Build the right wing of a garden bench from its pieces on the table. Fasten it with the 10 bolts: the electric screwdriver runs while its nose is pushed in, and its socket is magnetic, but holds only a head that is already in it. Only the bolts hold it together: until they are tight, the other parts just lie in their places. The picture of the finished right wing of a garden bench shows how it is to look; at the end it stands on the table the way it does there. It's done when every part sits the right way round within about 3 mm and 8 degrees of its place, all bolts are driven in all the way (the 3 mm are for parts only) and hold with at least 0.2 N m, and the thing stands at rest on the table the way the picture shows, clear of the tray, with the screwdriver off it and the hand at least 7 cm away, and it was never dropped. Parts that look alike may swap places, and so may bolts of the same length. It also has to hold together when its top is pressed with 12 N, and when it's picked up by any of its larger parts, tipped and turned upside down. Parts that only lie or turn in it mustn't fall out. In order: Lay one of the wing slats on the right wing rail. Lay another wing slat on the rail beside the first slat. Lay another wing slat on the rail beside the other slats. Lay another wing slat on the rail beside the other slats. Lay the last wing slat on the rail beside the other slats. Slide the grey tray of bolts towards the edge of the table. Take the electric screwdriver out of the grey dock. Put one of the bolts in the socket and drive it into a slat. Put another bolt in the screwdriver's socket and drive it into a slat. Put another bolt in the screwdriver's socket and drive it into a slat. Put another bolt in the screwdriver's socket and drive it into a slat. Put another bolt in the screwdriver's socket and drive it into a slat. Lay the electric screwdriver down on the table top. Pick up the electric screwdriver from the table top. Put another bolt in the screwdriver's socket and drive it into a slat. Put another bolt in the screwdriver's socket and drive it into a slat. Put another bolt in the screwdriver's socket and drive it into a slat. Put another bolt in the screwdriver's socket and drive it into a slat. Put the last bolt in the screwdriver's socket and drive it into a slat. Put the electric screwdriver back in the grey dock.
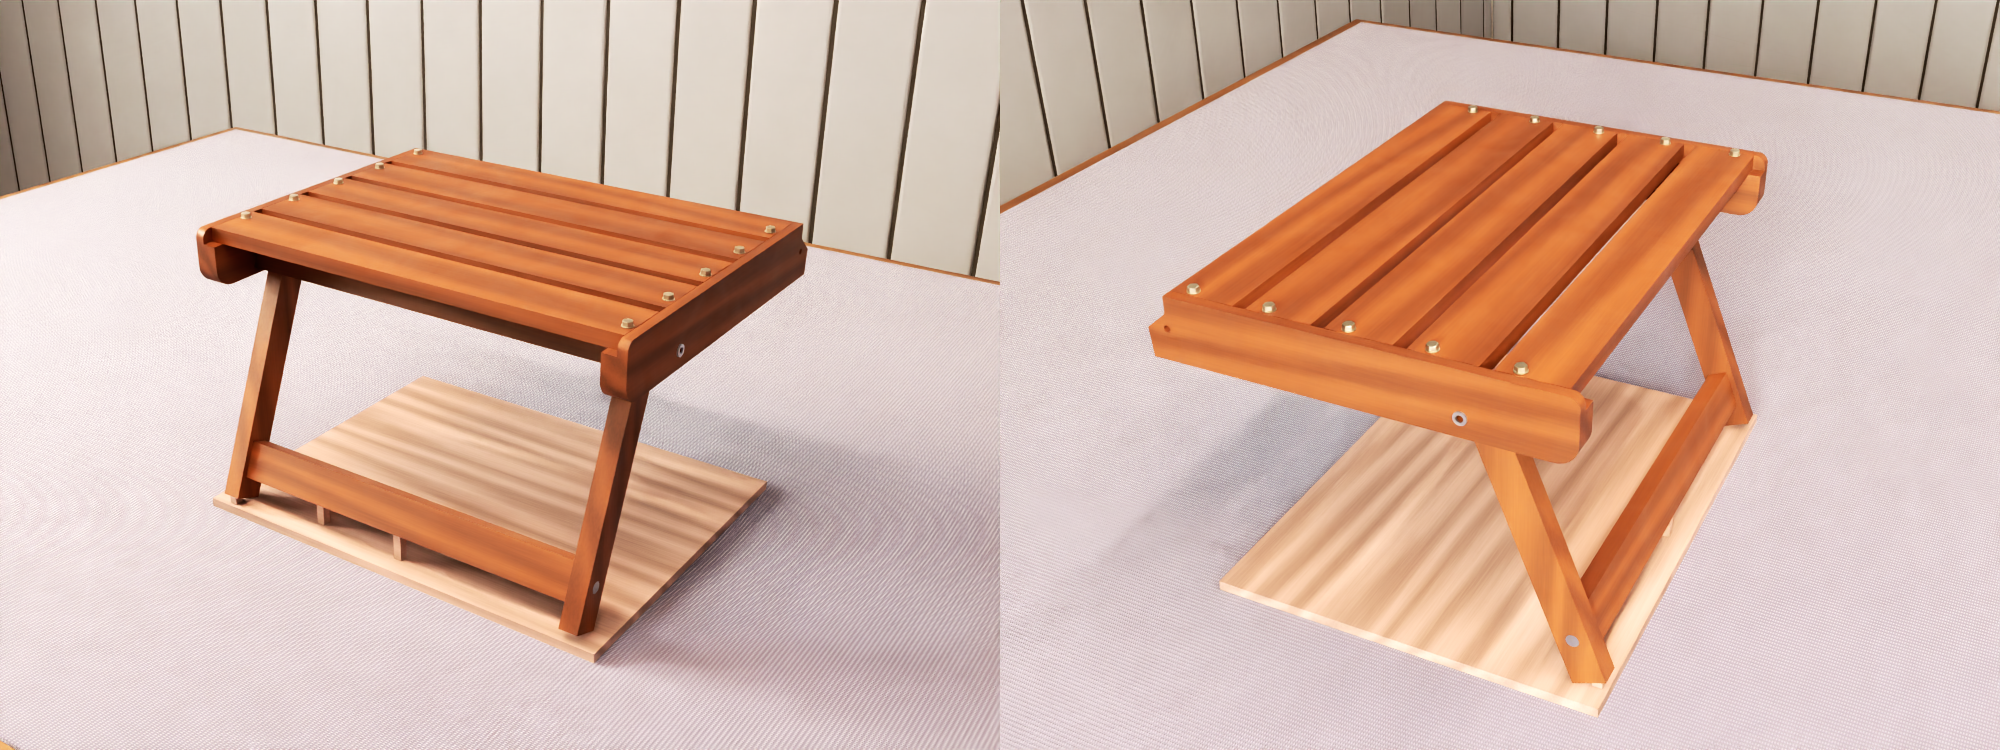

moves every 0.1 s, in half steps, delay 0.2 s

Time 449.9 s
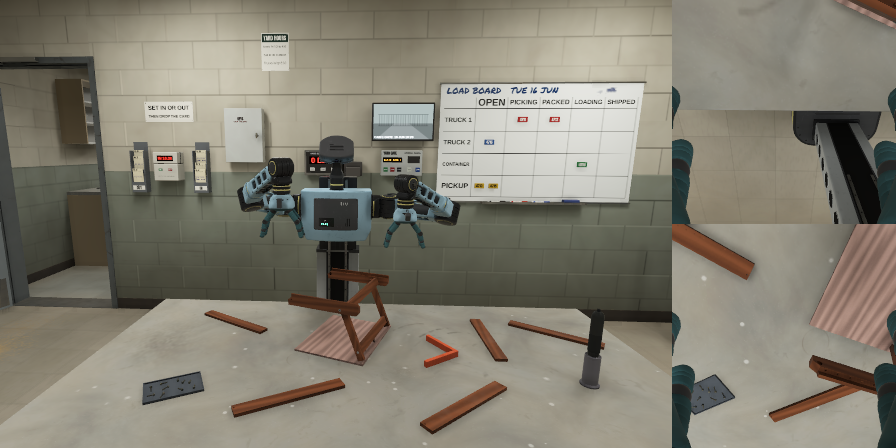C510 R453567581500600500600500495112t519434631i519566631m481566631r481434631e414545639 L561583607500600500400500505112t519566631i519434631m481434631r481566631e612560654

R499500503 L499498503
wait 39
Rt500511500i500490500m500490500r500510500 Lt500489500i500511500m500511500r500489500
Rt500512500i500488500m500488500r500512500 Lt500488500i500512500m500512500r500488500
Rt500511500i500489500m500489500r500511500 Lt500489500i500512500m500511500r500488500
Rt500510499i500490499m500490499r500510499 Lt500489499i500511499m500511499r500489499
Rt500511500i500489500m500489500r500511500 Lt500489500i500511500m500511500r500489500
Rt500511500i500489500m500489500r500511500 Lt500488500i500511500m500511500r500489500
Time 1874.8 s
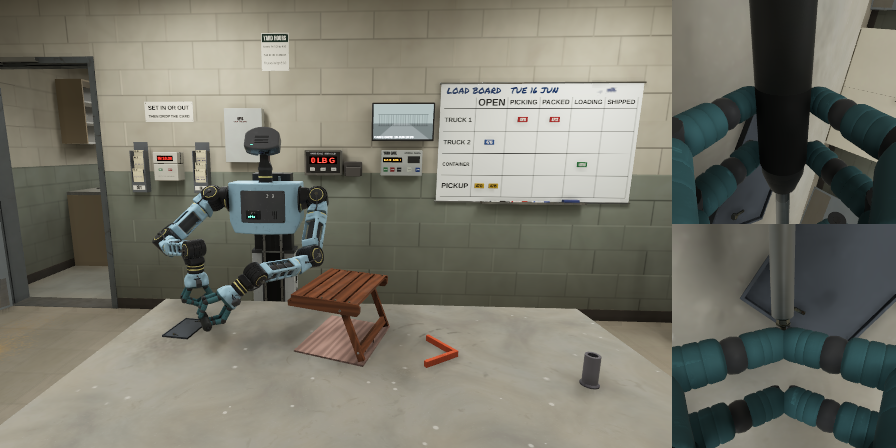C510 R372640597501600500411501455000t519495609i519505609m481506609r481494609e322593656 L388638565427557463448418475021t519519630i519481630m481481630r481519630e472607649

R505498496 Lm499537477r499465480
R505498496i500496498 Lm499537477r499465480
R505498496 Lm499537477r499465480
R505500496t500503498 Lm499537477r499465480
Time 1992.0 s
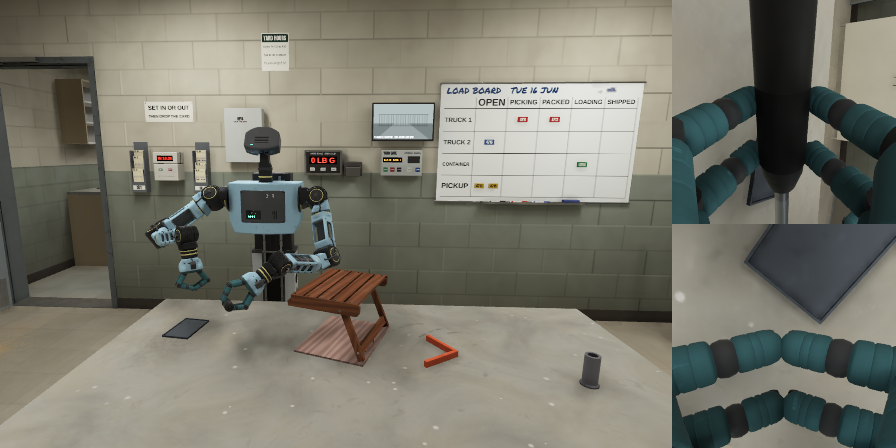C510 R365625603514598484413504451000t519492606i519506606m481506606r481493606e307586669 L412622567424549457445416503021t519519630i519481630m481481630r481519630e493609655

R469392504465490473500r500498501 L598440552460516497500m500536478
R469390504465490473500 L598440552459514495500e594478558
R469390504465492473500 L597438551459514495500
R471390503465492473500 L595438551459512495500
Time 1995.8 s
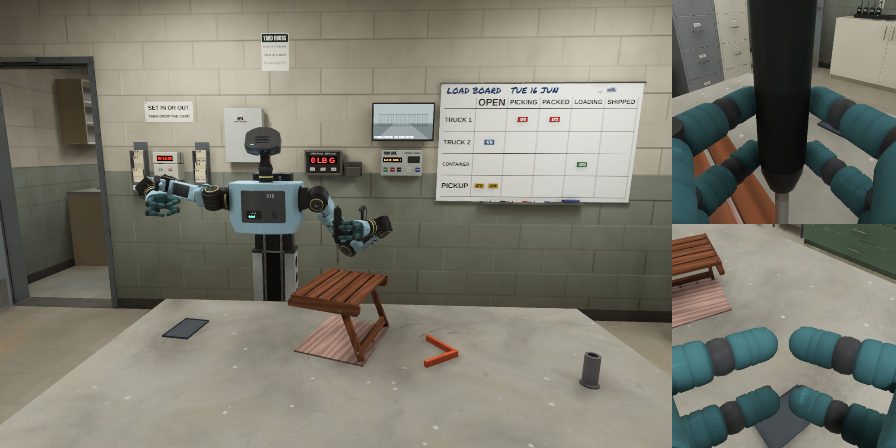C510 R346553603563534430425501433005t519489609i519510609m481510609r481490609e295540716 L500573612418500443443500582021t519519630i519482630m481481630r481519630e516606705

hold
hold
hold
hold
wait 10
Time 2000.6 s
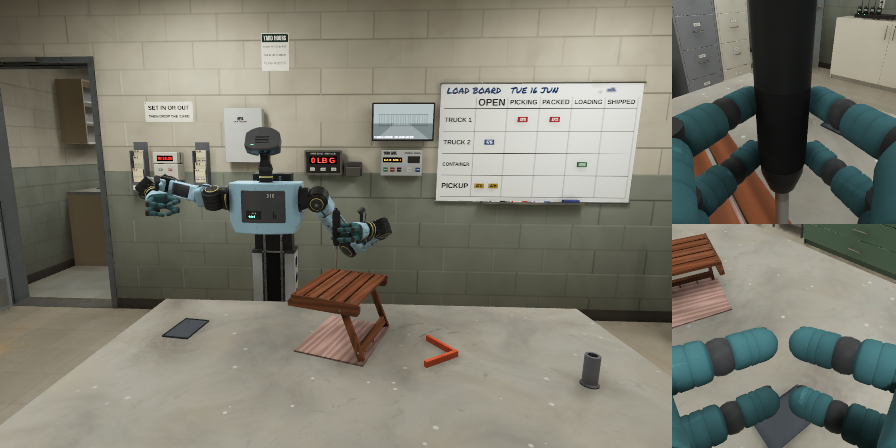C510 R346553603563534430425501433005t519489609i519510609m481510609r481490609e295540716 L499574608418500443443500582021t519519630i519482630m481481630r481519630e517607702

L501504502
L499502503
hold
L499500503
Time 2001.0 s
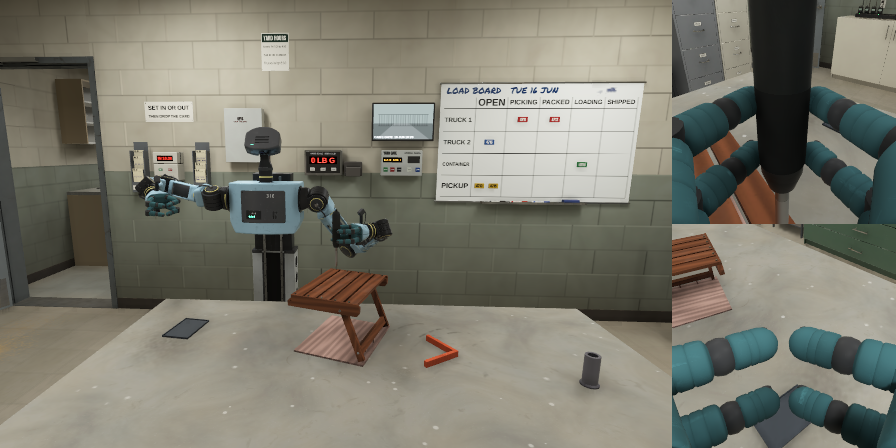C510 R346553603563534430425501433005t519489609i519510609m481510609r481490609e295540716 L499576607418500443443500582021t519519630i519482630m481481630r481519630e516607702

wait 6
L501500502
L501502502
L501504502
L499506503
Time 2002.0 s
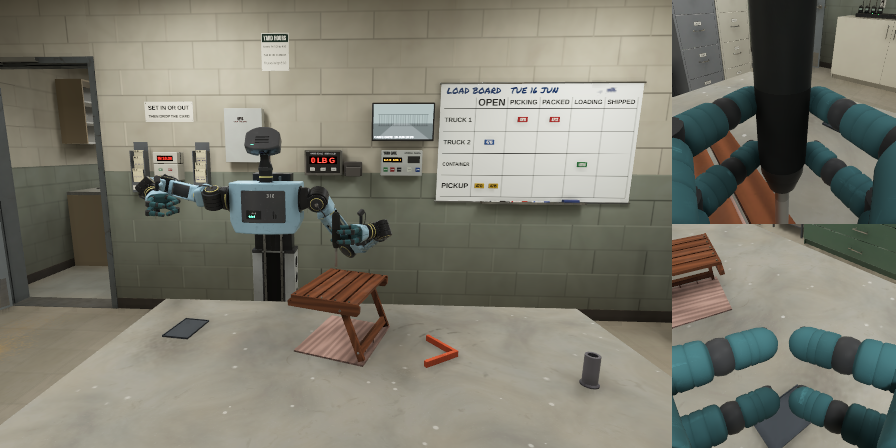C510 R346553603563534430425501433005t519489609i519510609m481510609r481490609e295540716 L499576607418500443443500582021t519519630i519482630m481481630r481519630e516607702

L499506503
L499504503
L501504502
L501504502
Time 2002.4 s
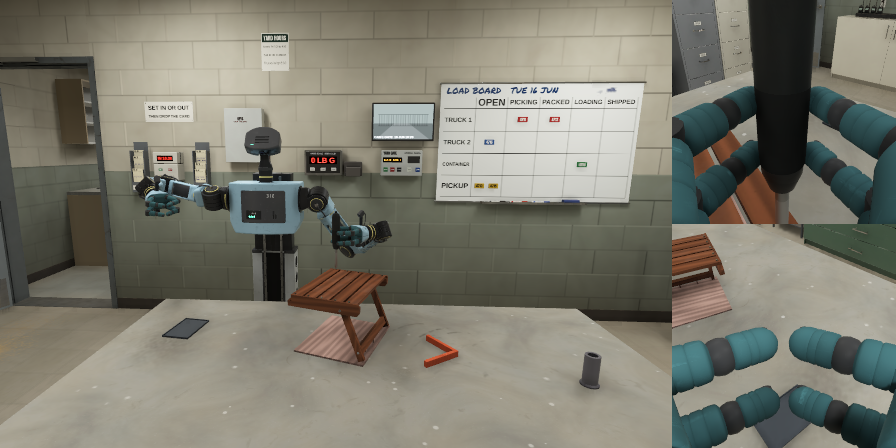C510 R346553603563534430425501433005t519489609i519510609m481510609r481490609e295540716 L499577607418500443443500582021t519519630i519482630m481481630r481519630e516607703

L501504502
L499504503
L501506502
L501508502
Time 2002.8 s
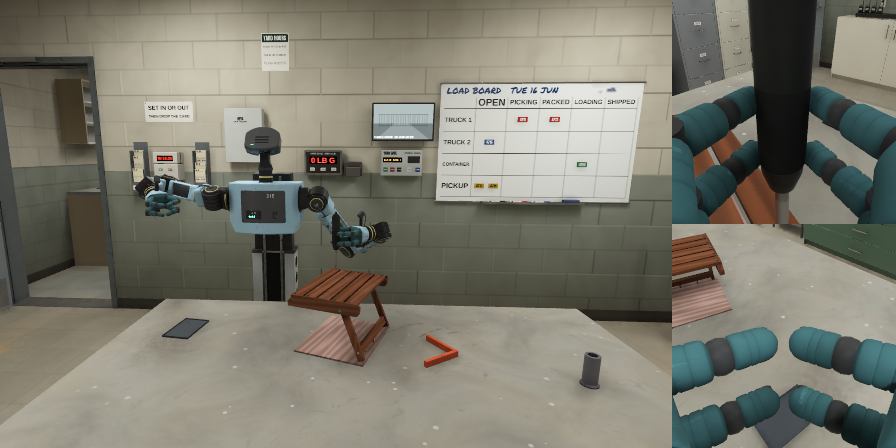C510 R346553604563534430425501433005t519489609i519510609m481510609r481490609e295540716 L499578607418500443443500582021t519519630i519482630m481481630r481519630e515607703

hold
L501508502
hold
hold
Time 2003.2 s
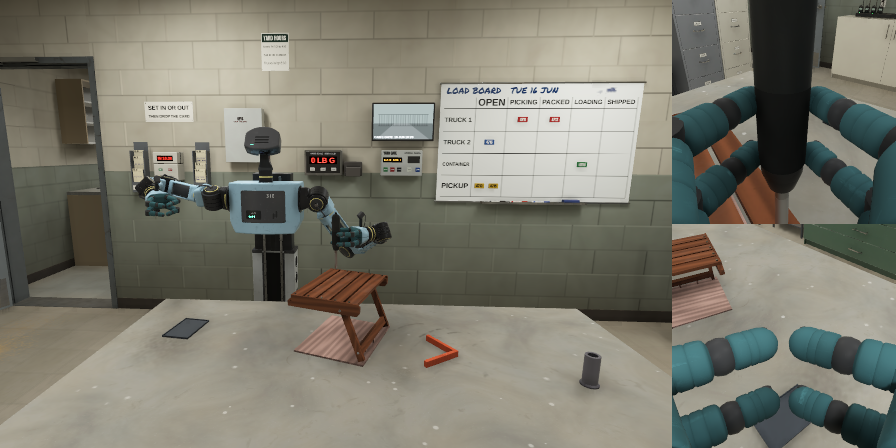C510 R345553604563534430425501433005t519489609i519510609m481510609r481490609e295540716 L499578607418500443443500582021t519519630i519482630m481481630r481518630e515608703

hold
hold
L502506499
hold
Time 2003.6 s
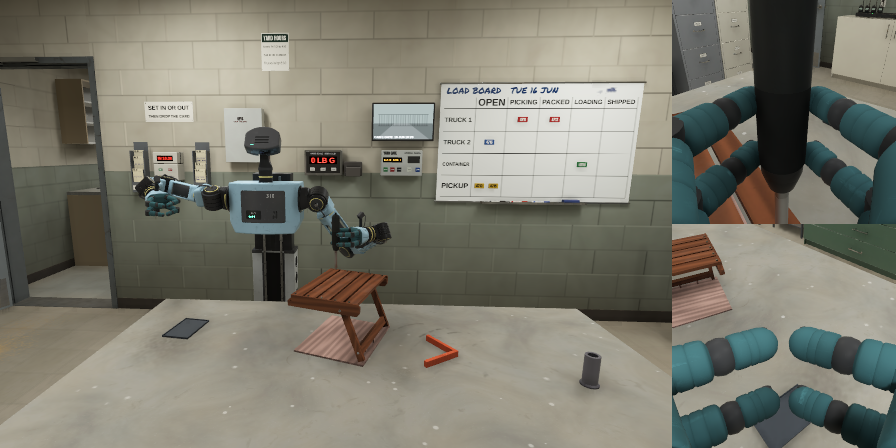C510 R345553604563534430425501433005t519489609i519510609m481510609r481490609e295540716 L499579607418500443443500582021t519519630i519482630m481481630r481518630e515608703

hold
L501506502
hold
hold
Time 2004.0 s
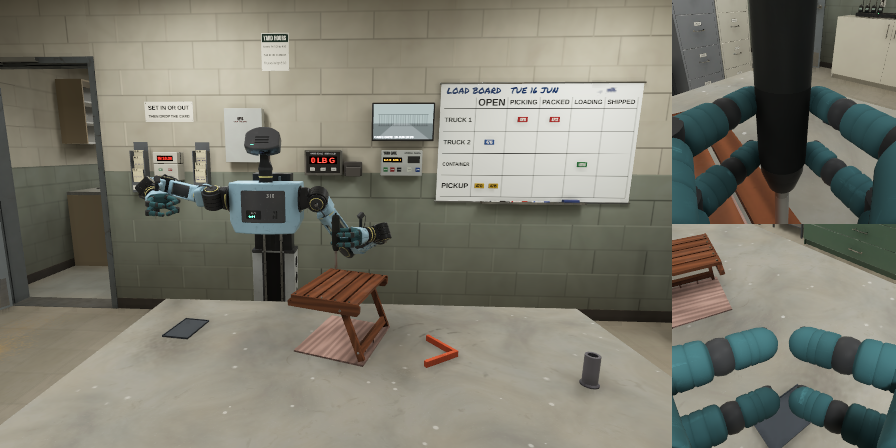C510 R345553604563534430425501433005t519489609i519510609m481510609r481490609e295540716 L499579607418500443443500582021t519519630i519482630m481481630r481519630e515608703

hold
hold
L503506501
hold
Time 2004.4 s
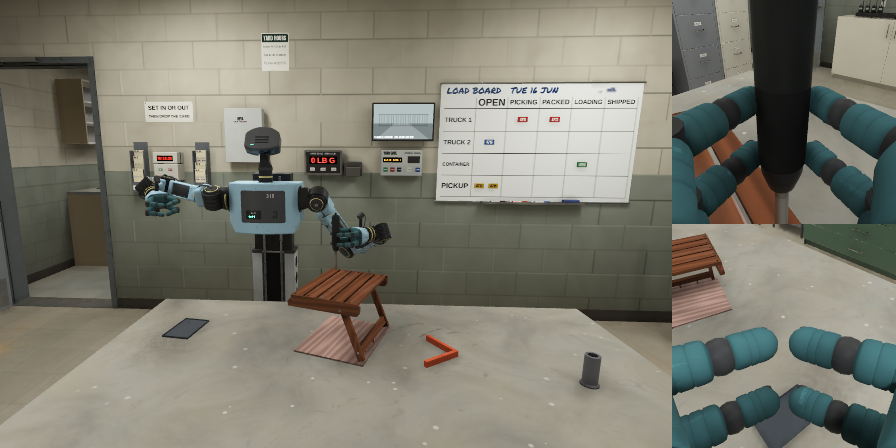C510 R345553604563534430425501433005t519489609i519510609m481510609r481490609e295540716 L499579607418500443443500582021t519519630i519482630m481481630r481518630e515608703

L502506499
hold
L500506500
hold
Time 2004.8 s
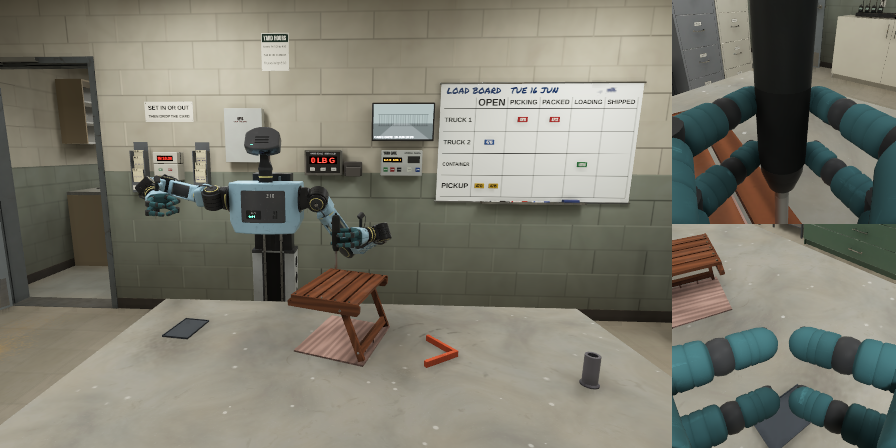C510 R345553604563534430425501433005t519489609i519510609m481510609r481490609e295540716 L499579607418500443443500582021t519519630i519482630m481481630r481519630e515608703

L501508502
hold
hold
L502506499
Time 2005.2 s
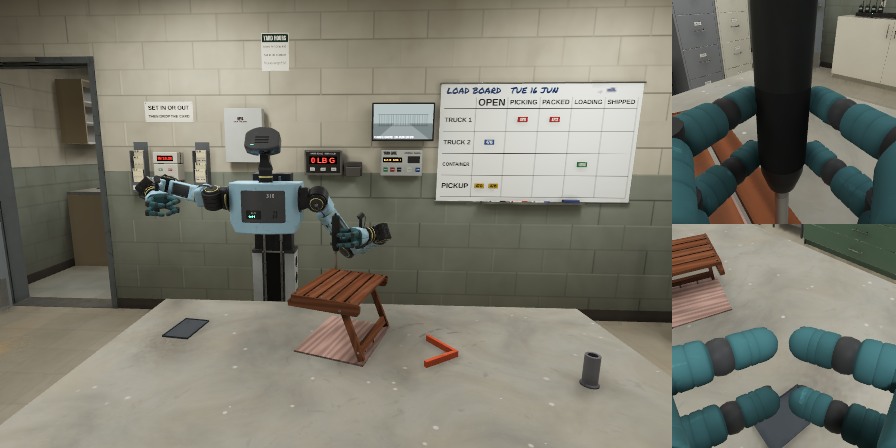C510 R345553604563534430425501433005t519489609i519510609m481510609r481490609e295540716 L499579607418500443443500582021t519519630i519482630m481481630r481518630e515608703

hold
hold
hold
hold
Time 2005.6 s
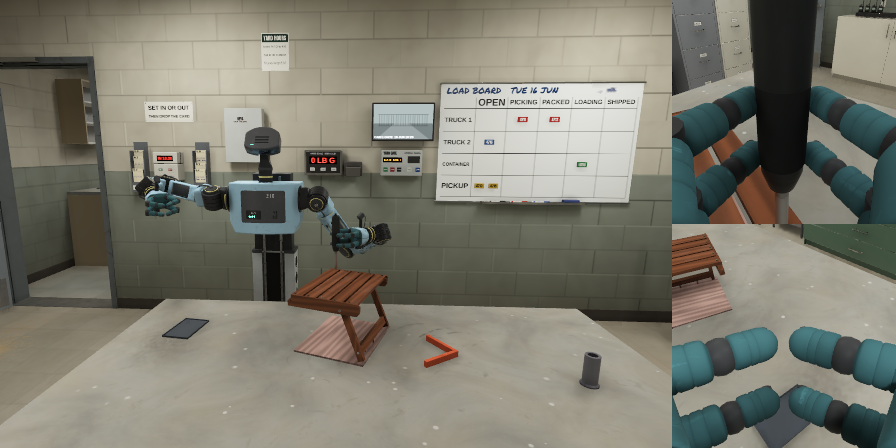C510 R345553604563534430425501433005t519489609i519510609m481510609r481490609e295540716 L499579607418500443443500582021t519519630i519482630m481481630r481519630e515608703

hold
hold
L501508502
hold
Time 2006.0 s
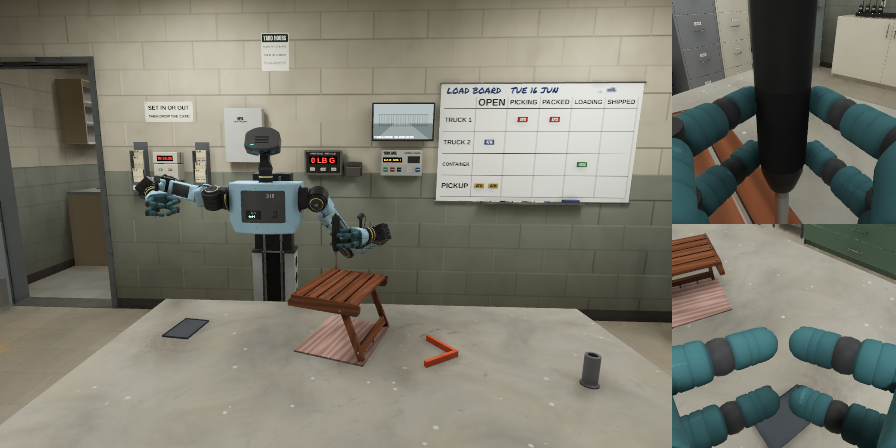C510 R345553604563534430425501433005t519489609i519510609m481510609r481490609e295540716 L499579607418500443443500582021t519519630i519482630m481481630r481519630e515608703

hold
L502506499
hold
L502506499
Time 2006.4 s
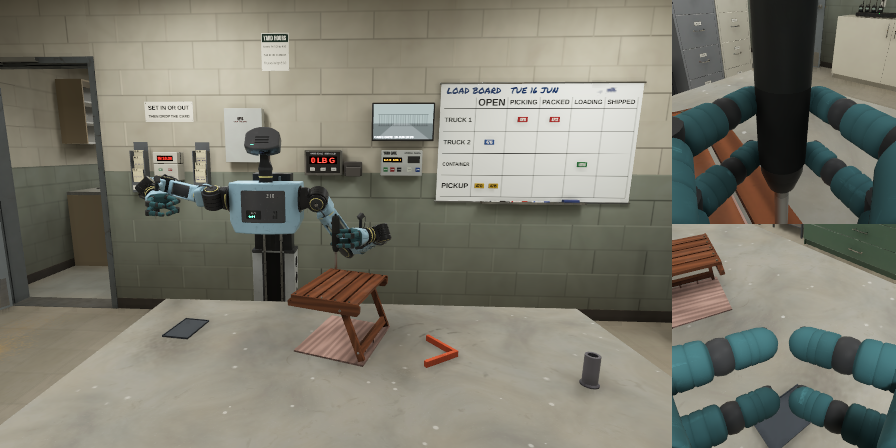C510 R345553604563534430425501433005t519489609i519510609m481510609r481490609e295540716 L499580607418500443443500582021t519519630i519482630m481481630r481518630e515608703

hold
Lm500535479
hold
L501508502
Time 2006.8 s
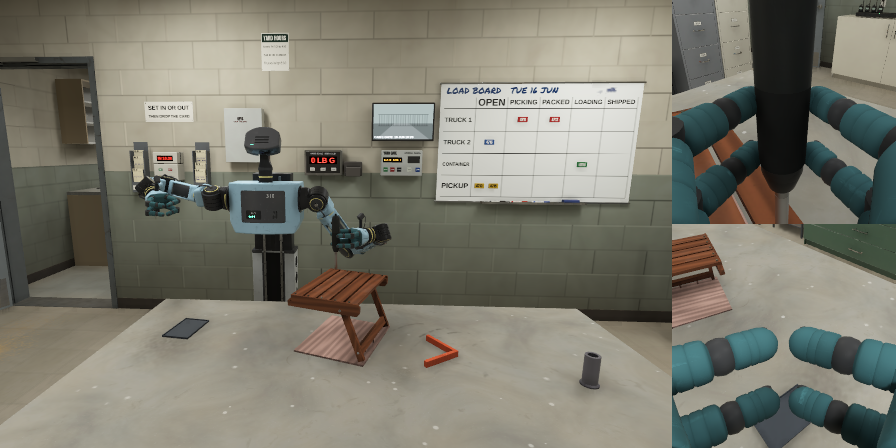C510 R345553604563534430425501433005t519489609i519510609m481510609r481490609e295540716 L499580607418500443443500582021t519519630i519482630m481481630r481519630e515608703

hold
hold
L502506499
hold
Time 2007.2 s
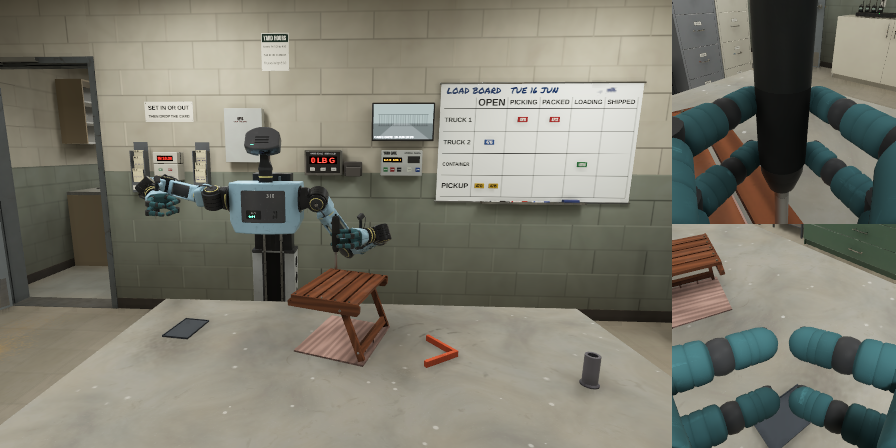C510 R345553604563534430425501433005t519489609i519510609m481510609r481490609e295540716 L499580607418500443443500582021t519519630i519482630m481481630r481518630e514608703

hold
hold
L501508502
hold
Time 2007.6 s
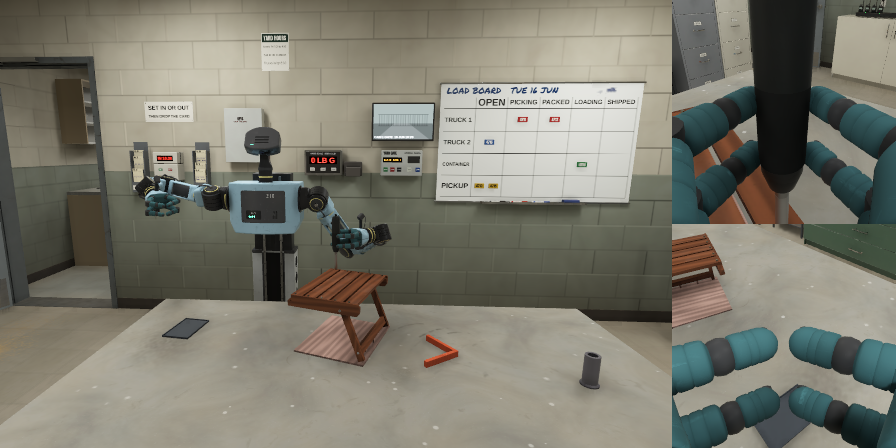C510 R345553604563534430425501433005t519489609i519510609m481510609r481490609e295540716 L499580607418500443443500582021t519519630i519482630m481481630r481519630e515608703

hold
hold
hold
hold
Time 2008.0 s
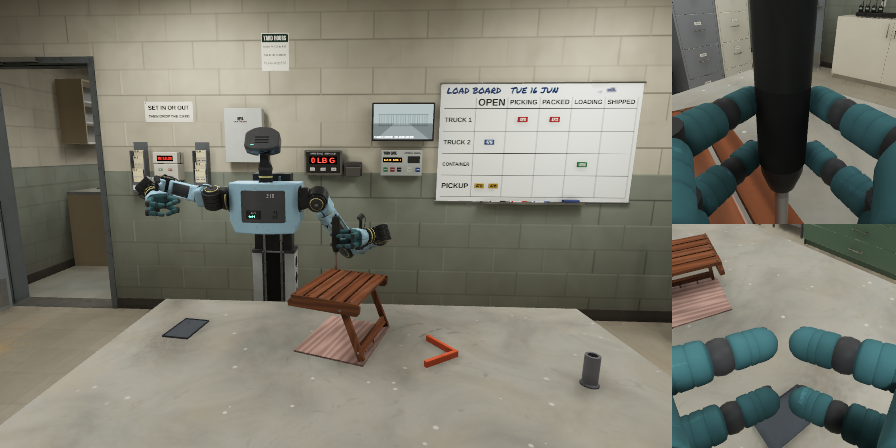C510 R345553604563534430425501433005t519489609i519510609m481510609r481490609e295540716 L499580607418500443443500582021t519519630i519482630m481481630r481518630e514608703

hold
L502508499
hold
hold
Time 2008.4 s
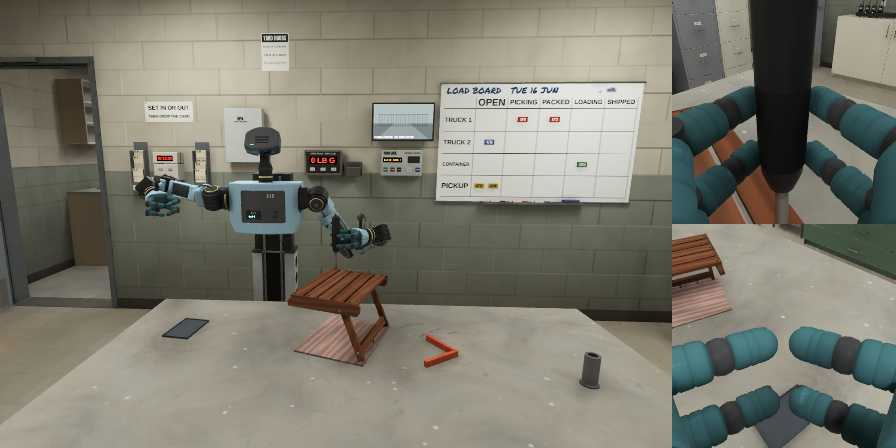C510 R345553604563534430425501433005t519489609i519510609m481510609r481490609e295540716 L499580607418500443443500582021t519519630i519482630m481481630r481518630e514608703

Lt500477490
Lt500476488i500531483m500533481r500462477
Lt500476489r500463477
hold
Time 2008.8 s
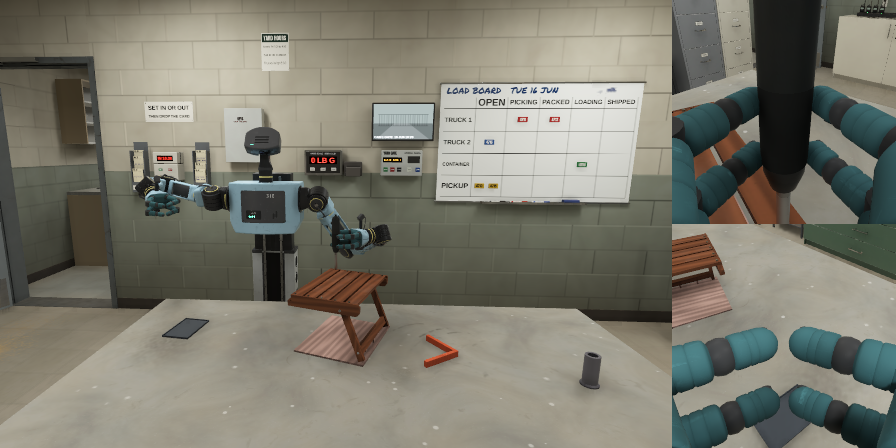C510 R345553604563534430425501433005t519489609i519510609m481510609r481490609e295540716 L499580607418500443443500582021t519520631i519483629m481482629r481520630e514608703

Li500533481r500464478
Lm500535480
hold
L500484500
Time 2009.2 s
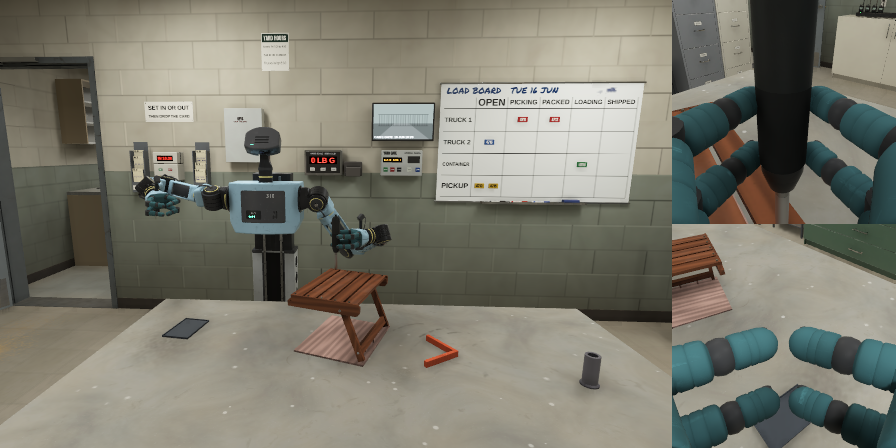C510 R345553604563534430425501433005t519489609i519510609m481510609r481490609e295540716 L499580607418500443443500582021t519519630i519482630m481482630r481519630e514608703

L500438500
L500416500
L501430502
L500464504
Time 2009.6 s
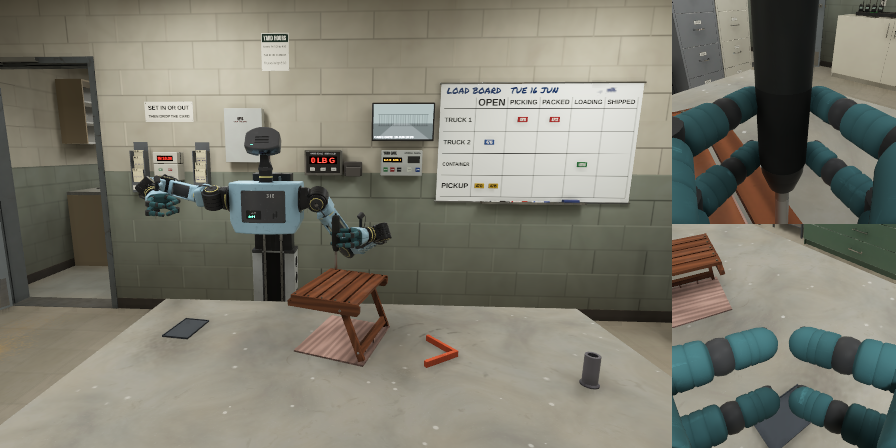C510 R346553603563534430425501433005t519489609i519510609m481510609r481490609e295540716 L499575607418500443443500582021t519519630i519482630m481482630r481519630e517606701

hold
hold
hold
hold
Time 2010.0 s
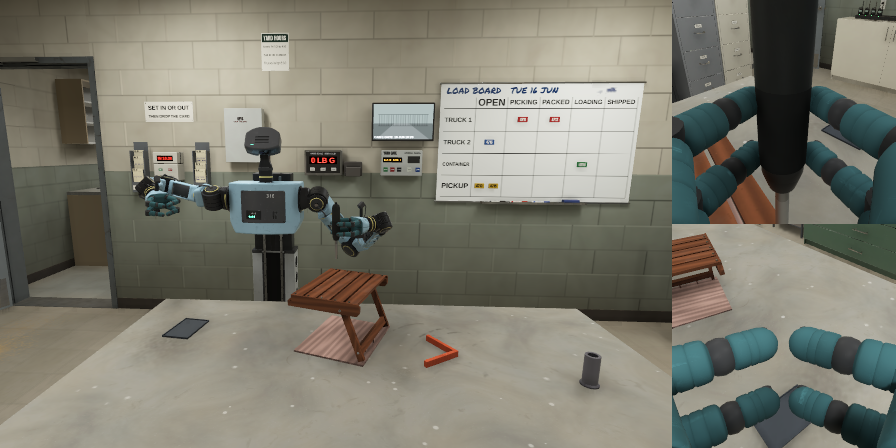C510 R346553603563534430425501433005t519489609i519510609m481510609r481490609e295540716 L499569607418500443443500582021t519519630i519482630m481482630r481519630e519605700

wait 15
Lm501535480
Lm501535480
Lm501535480r501464478
Lm501535480r501464478
Lm501535480r501464478
Li501533482m501535480r501464478
Li501533482m501535480r501464478
Li501533482m501535480r501464478
Li501533481m501535480r501464478
Li501533481m501535480r501464478
Li501533481m501535480r501464478
Li501533481m501535480r501464478
Li501533481m501535480r501464478
Li501533481m501535480r501464478
Li501533481m501535480r501464478
Li501533481m501535480r501464478
Li501533481m501535480r501464478
Li501533481m501535480r501464478
Li501533481m501535480r501464478
Lm501535480r501464478
Lm501535480r501464478
Lm501535480r501464478
Lm501535480r501464478
Lm501535480r501464478
Lm501535480r501464478
Li501533482m501535480r501464478
Li501533482m501535480r501464478
Lm501535480r501464478
Li501533481m501535480r501464478
Li501533481m501535480r501464478
Li501533481m501535480r501464478
Li501533482m501535480r501464478
Li501533481m501535480r501464478
Li501533481m501535480r501464478
Li501533481m501535480r501464478
Li501533481m501535480r501464478
Li501533481m501535480r501464478
Li501533481m501535480r501464478
Li501533481m501535480r501464478
Li501533481m501535480r501464478
Li501533481m501535480r501464478
Li501533482r501464478
Li501533482r501464478
Li501533482r501464478
Li501533482m501535481r501464478
Li501533482m501535481r501464478
Li501533481m501535480r501464478
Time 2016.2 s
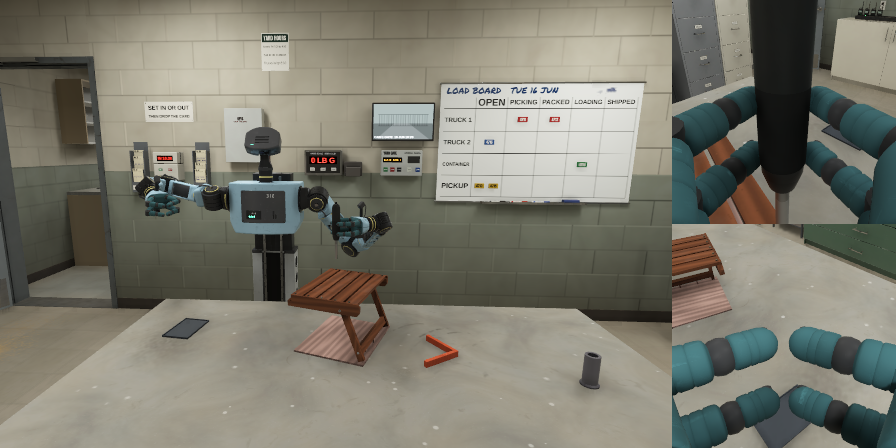C510 R346553603563534430425501433005t519489609i519510609m481510609r481490609e295540716 L499569607418500443443500582021t519519630i519482630m481481630r481519630e519605700

Lt499478490i501534481m501535480r501464478
Li501534481m501535480r501464478
Li501534481m501535480r501464478
Li501534481m501535479r501465478
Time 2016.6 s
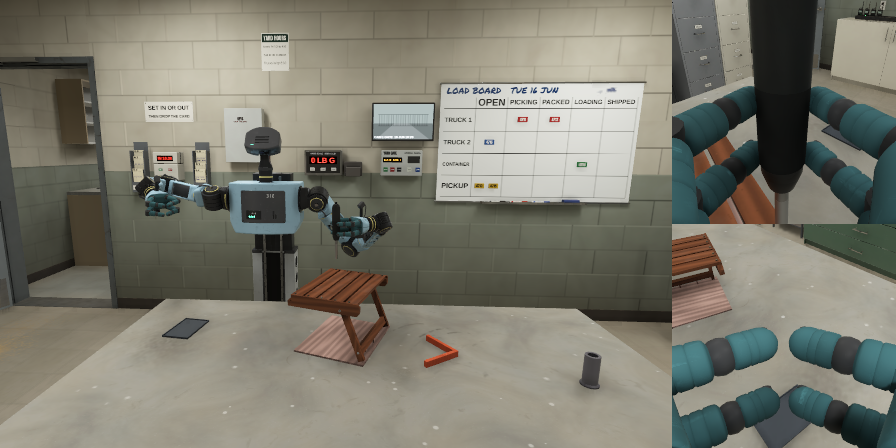C510 R346553603563534430425501433005t519489609i519510609m481510609r481490609e295540716 L499569607418500443443500582021t518519630i519482630m481481630r481518630e519605700

Li501534481m501535479r501465478
Li501534481m501535479r501465478
Li501534481m501535480r501465479
Li501534481m501535480r501465479
Li501534481m501535480r501465479
Li501534481m501535480r501465479
Li501534481m501535480r501465479
Li501534481r501465479
Li501534481r501465479
Li501534481r501465479
Li501534481
hold
hold
Lt501478490
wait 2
Lt500478490
hold
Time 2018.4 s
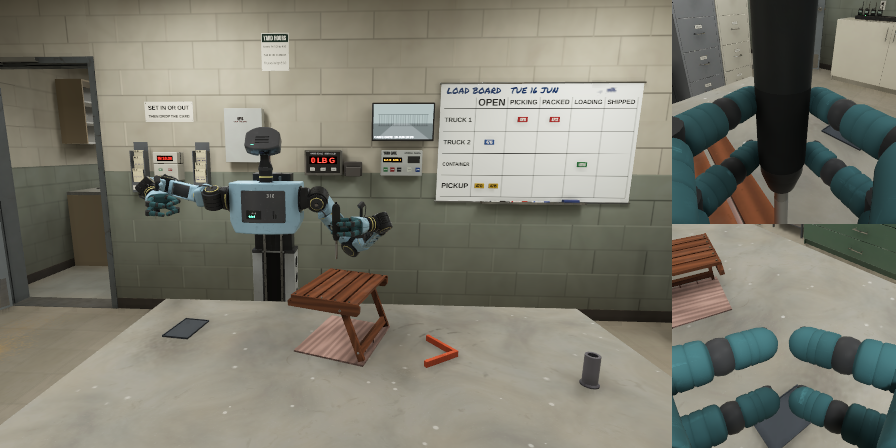C510 R346553603563534430425501433005t519489609i519510609m481510609r481490609e295540716 L499569607418500443443500582021t519519630i519482630m481481630r481518629e519605700

hold
hold
hold
hold
hold
hold
hold
Lm500536479
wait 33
L503500503
L512500504499496498500e501496508
L528504506499490498500
L551506507500480500500
L573512509500472500500
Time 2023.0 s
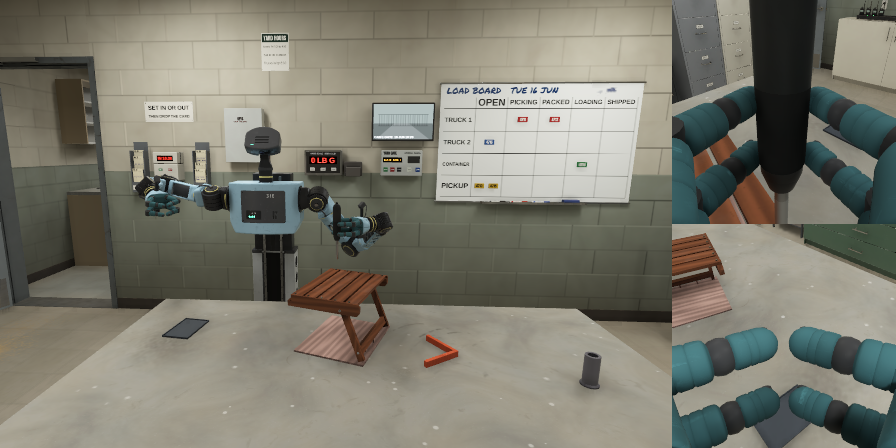C510 R346553603563534430425501433005t519489609i519510609m481510609r481490609e295540716 L501569607419501441441500581021t519519630i519482630m481481630r481518629e519605701

L591514510498464501500
L604518511498460501500
L613520511500456500500
L618520512500456500500e488500524
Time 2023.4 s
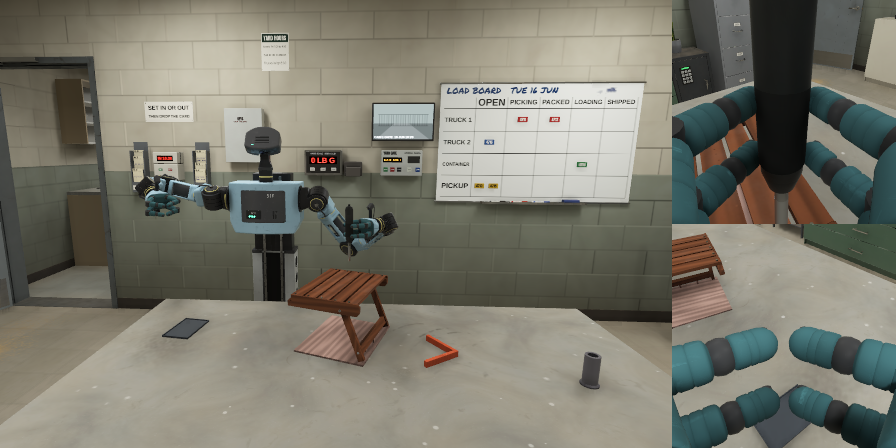C510 R346553603563534430425501433005t519489609i519510609m481510609r481490609e295539716 L516572608432500427427500568021t519519630i519482630m481481630r481518629e516606705

L618520512500454500500
L618518513500454500500
L616518514500454500500
L616520512500454500500i500534480
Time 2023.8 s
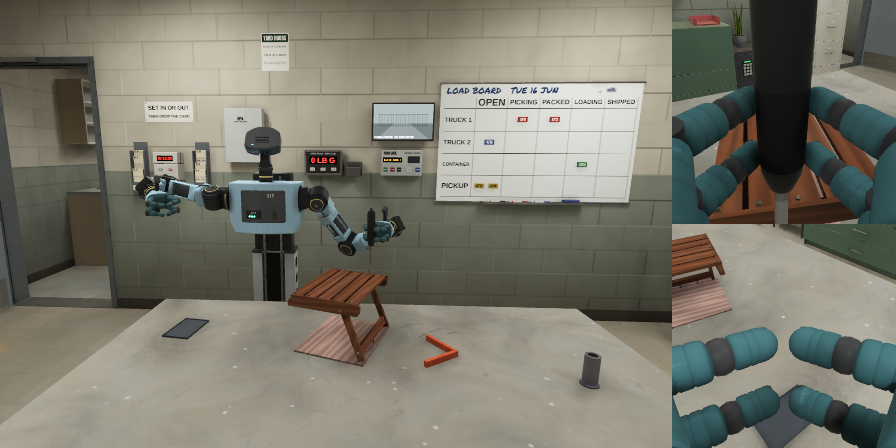C510 R346553603563534430425501433005t519489609i519510609m481510609r481490609e295539716 L536575610453500412412500547021t519518630i519482630m481481630r481518629e514606709

L615520511500454500500r500465480
L617520510500454500500
L617518510499454498500
L617518510499452498500
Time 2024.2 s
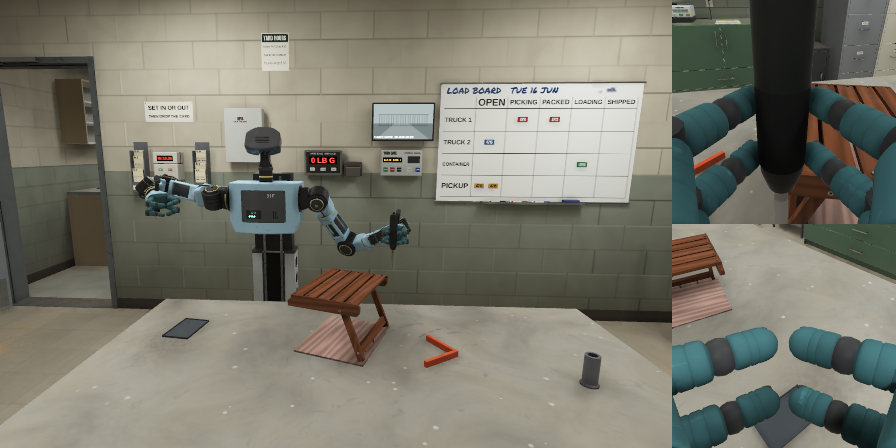C510 R346553603563534430425501433005t519489609i519510609m481510609r481490609e295539716 L557579611477500403403500523021t519518630i519482630m481481630r481518629e513607709

L614518509500452500500e507498495
L608516509500456500500
L596514507500460500500
L581510507500466500500
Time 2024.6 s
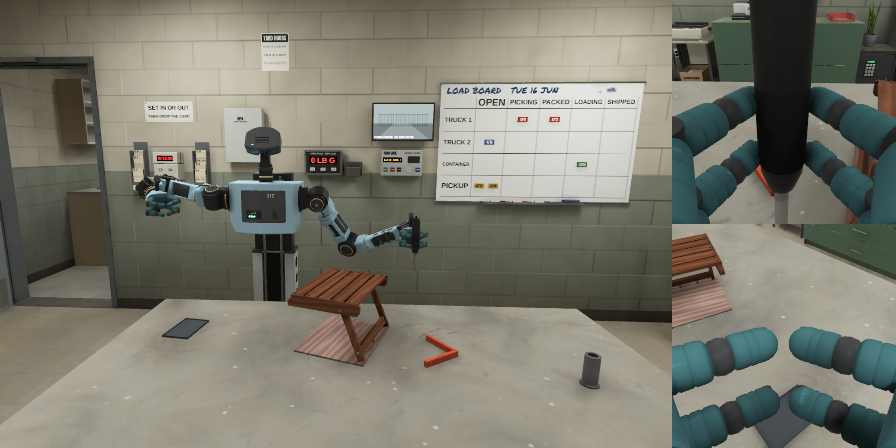C510 R346553603563534430425501433005t519489609i519510609m481510609r481490609e295539716 L577583612503500400400500497021t519519630i519482630m481481630r481518629e514607707

L558508504500476500500
L536504502500484500500
L516500502
hold
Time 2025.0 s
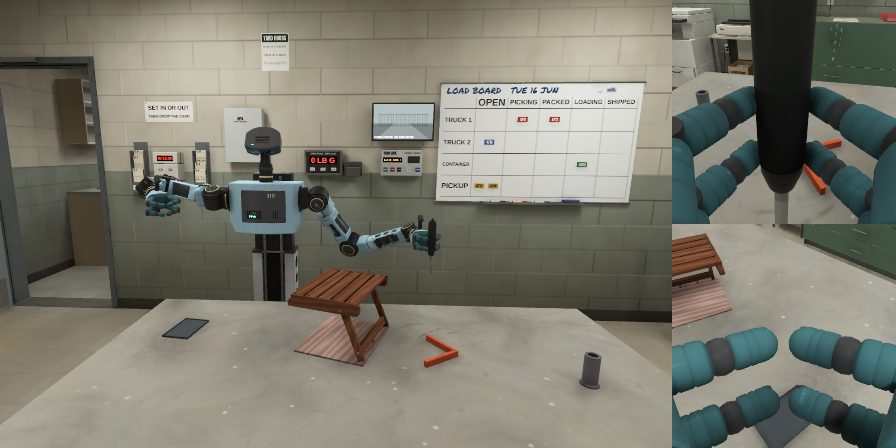C510 R346553603563534430425501433005t519489609i519510609m481510609r481490609e295540716 L589585613519500402402500481021t519519630i519482630m481481630r481518629e516606705

hold
hold
hold
hold
hold
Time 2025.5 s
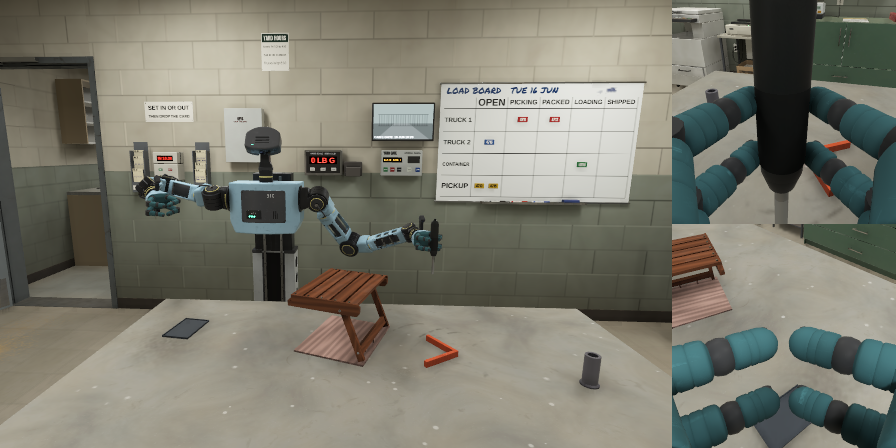C510 R346553603563534430425501433005t519489609i519510609m481510609r481490609e295539716 L590585613521500402402500479021t519519630i519482630m481481630r481518629e516606705

B499502499
B497505497
B494509494
B492513491
B490517489
